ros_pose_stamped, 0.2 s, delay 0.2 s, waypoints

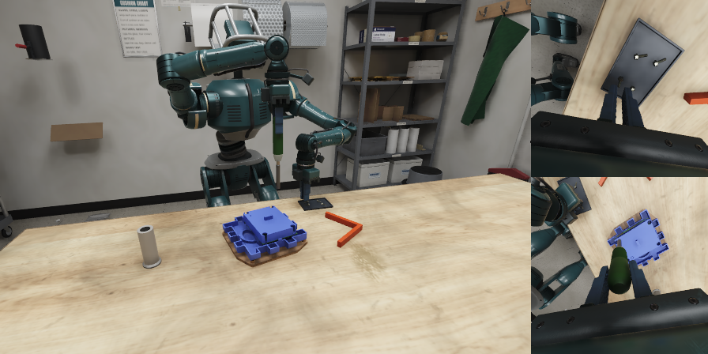R 492 -63 324, 0 0 -100, 95 -32 0, 30. L 404 100 34, 0 0 -100, 100 3 0, 10. Base. Camera 1174 -435 466, -84 41 -35, 44 90 -2
right_pose: {position: {x: 0.4923, y: -0.0628, z: 0.3241}, orientation: {x: 0.814, y: 0.581, z: -0.001, w: 0.001}}
right_gripper: {position: 0.0302}
left_pose: {position: {x: 0.4037, y: 0.1002, z: 0.0337}, orientation: {x: -0.697, y: -0.717, z: 0.001, w: 0.002}}
left_gripper: {position: 0.0098}
base: {forward: 0.0000, left: 0.0000, turn_left: 0.000}

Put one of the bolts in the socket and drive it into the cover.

right_pose: {position: {x: 0.4919, y: -0.0623, z: 0.3259}, orientation: {x: 0.814, y: 0.582, z: 0.002, w: -0.001}}
right_gripper: {position: 0.0000}
left_pose: {position: {x: 0.4025, y: 0.1021, z: 0.0208}, orientation: {x: -0.691, y: -0.723, z: 0.001, w: 0.002}}
left_gripper: {position: 0.0099}
base: {forward: 0.0001, left: 0.0001, turn_left: 0.000}
